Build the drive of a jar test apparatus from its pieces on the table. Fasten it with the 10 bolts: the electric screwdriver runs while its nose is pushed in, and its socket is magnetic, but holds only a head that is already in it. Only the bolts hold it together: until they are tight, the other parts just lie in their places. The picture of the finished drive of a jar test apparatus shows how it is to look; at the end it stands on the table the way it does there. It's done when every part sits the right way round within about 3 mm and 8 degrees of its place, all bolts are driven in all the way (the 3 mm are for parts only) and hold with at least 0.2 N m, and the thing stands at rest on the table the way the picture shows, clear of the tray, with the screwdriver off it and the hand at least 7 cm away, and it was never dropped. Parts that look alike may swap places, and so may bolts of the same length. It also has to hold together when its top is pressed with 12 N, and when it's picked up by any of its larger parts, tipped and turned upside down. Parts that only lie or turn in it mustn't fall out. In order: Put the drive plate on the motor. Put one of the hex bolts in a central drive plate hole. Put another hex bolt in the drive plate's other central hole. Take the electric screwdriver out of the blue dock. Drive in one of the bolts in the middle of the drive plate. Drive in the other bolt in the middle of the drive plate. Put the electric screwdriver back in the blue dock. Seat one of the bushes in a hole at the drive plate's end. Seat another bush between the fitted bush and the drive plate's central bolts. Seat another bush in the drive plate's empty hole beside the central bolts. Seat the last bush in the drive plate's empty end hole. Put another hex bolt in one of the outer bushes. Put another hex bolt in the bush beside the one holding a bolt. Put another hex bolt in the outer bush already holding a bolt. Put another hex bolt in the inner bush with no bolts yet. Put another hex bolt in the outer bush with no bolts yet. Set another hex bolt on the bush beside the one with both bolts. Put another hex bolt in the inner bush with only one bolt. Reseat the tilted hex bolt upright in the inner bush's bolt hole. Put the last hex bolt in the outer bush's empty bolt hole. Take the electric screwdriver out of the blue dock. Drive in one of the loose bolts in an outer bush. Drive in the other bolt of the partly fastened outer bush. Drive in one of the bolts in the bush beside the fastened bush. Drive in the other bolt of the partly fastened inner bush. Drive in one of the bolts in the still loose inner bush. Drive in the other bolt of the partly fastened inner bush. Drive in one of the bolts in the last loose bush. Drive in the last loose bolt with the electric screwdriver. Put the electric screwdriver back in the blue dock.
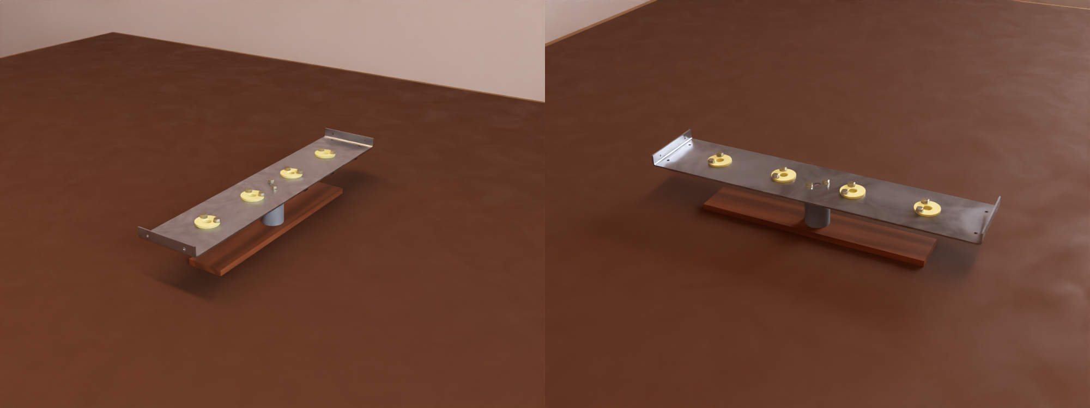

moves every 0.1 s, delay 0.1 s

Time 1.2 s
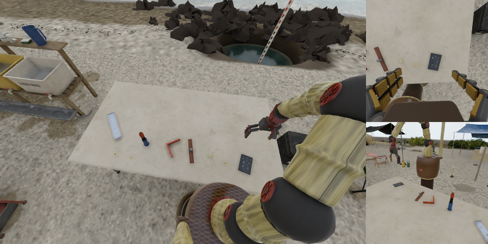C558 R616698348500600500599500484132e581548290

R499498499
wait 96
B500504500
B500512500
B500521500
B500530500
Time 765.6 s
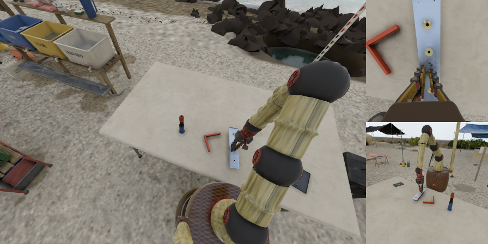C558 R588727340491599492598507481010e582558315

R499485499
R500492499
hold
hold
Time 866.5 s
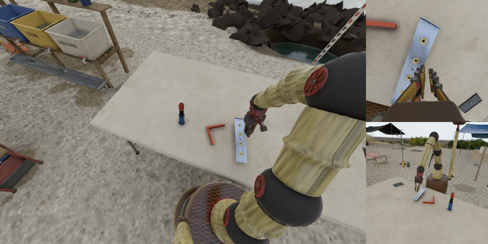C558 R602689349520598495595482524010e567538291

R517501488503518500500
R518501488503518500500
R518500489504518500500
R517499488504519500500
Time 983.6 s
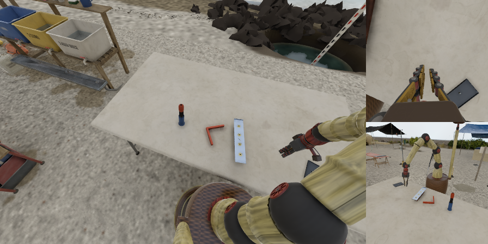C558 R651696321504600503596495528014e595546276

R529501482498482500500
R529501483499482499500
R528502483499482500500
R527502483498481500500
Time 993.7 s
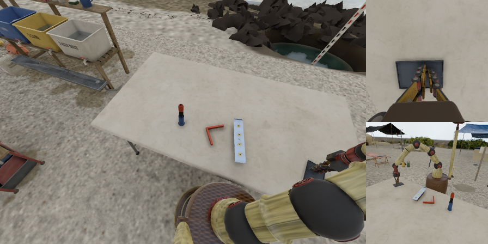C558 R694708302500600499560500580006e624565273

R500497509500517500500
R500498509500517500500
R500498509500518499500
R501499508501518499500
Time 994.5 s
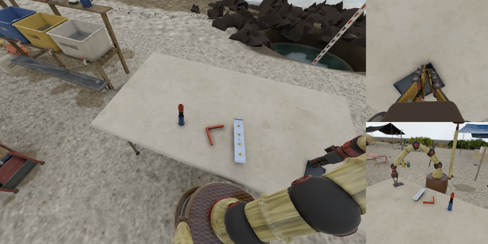C558 R694708310500600499592500539006e624567277

R501499508500516500500
R500500506500513500500
R499500503500510500500
R499502502
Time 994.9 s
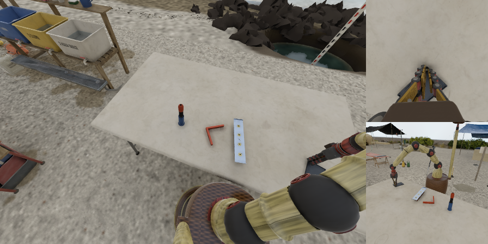C558 R695708314499600499598501519006e625569279

R499503500501502499500
hold
R499499499
R499498499500500500500
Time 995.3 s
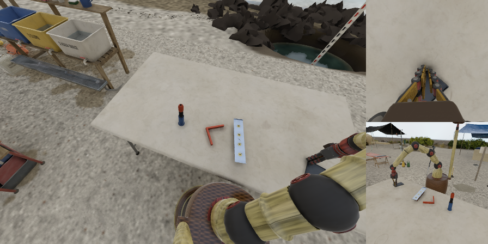C558 R695710314500600500599500515006e625569279

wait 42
R499498500
R499498501
R499498501
hold
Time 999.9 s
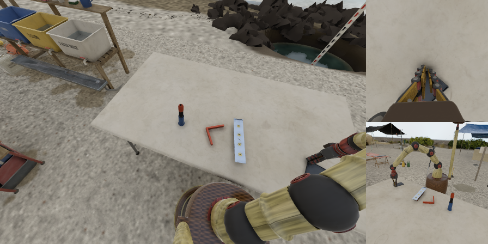C558 R695710315500600499599500515006e625570279

R499498500
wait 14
R498497499
hold
hold
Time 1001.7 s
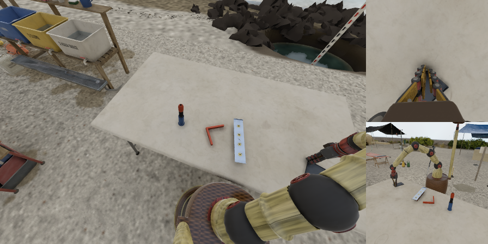C558 R695709315500600499599500515006e625570279

R499498499
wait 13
R499498499500500500504
hold
hold
hold
hold
hold
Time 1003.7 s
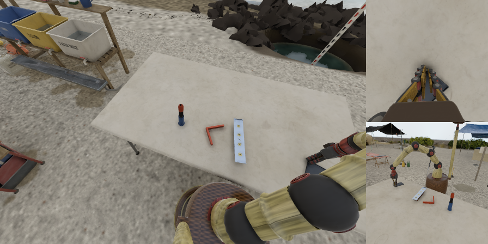C558 R695709314500600499599501515008e625569279

hold
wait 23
R499498500500500500503
R499495500498500499500
R499492500496500499500
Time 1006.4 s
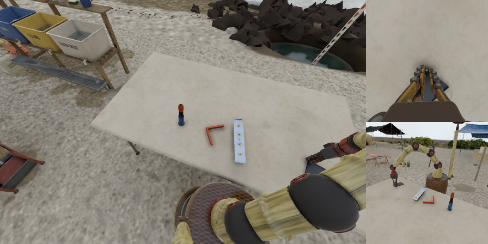C558 R695709315500600499599501515011e625569279

R498492500492500499500
R498495501488500498500
R499498501484501498500
R499499501483501498500
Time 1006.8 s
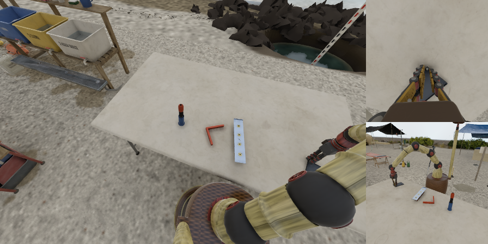C558 R694707315502599486599500515013e624570283

R499499501482500497500
R498498501482500497500
R498499501483501497500
R499499500484501497500
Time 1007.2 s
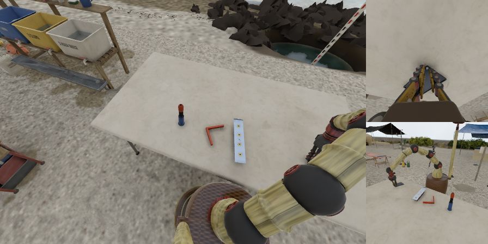C558 R694707315505592461599500514014e624577293

R499500500487500497500
R499501500490500497500
R499502500494500498500
R500503499
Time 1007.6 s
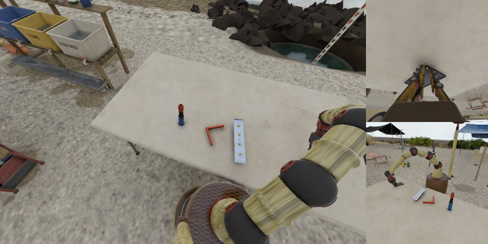C558 R694708315508584446599499513014e624584300

R500502499
R499500499500500500500
hold
hold
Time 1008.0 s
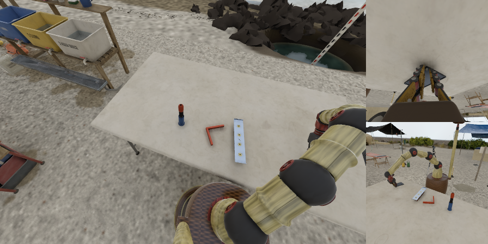C558 R695709316508583445599499513013e625586302

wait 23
R499499499500499500500
R499499499500498500500
R499499499500498500500
hold
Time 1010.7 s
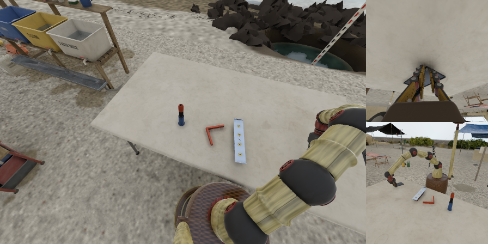C558 R695709316509583445599499515013e625586302

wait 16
R498499498
hold
hold
hold
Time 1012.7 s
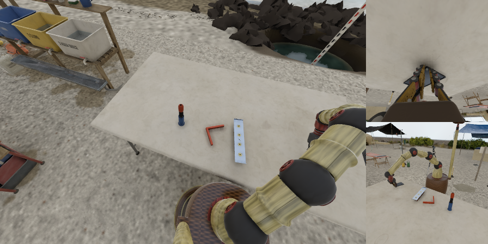C558 R694709316509583445599499515013e624586301

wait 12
R499499499500500500487
hold
hold
hold
hold
hold
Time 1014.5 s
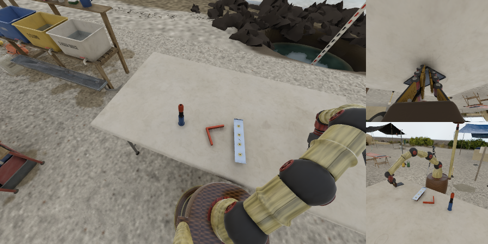C558 R694709316509583445599499515007e624586302

hold
hold
hold
hold
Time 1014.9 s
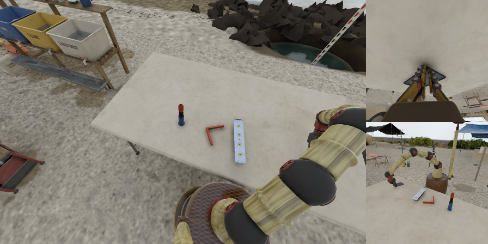C558 R694709316509583445599499515006e624586302

hold
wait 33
R498495499
R497486498501501499500
R490480499502503498500
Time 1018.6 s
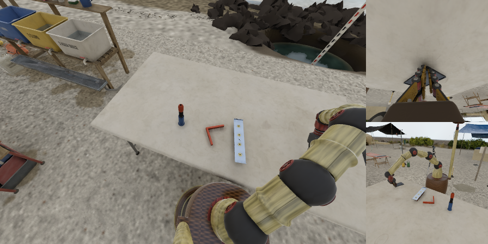C558 R694708315509583445599499515006e624586301

R477479500504508496500
R466483501506511494500
R459486502508514493500
R456489501508516493500
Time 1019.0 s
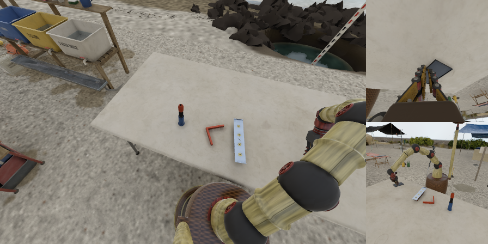C558 R684701316509586450600491503006e618575298

R456492502508516494500
R456493503508516495500
R454493503508517495500
R453493503508517495500
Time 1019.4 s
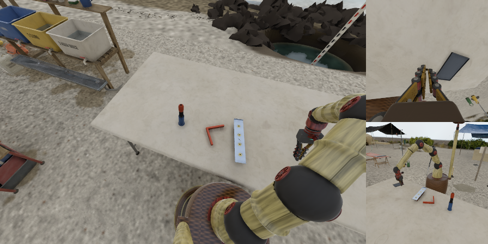C558 R665698317507591458596482479006e607563294

R454494503508517495500
R455495503508517496500
R456494503508517496500
R455494502508517497500
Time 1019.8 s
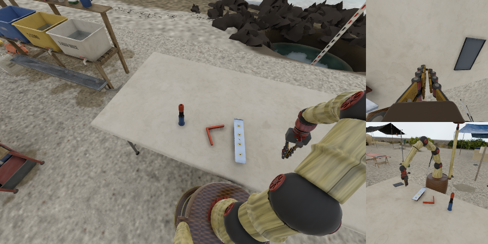C558 R647696319506594468586479454006e596554289

R455494502508517497500e478482491
R455494502508518498500
R456493504508518498500
R456495503507518499500
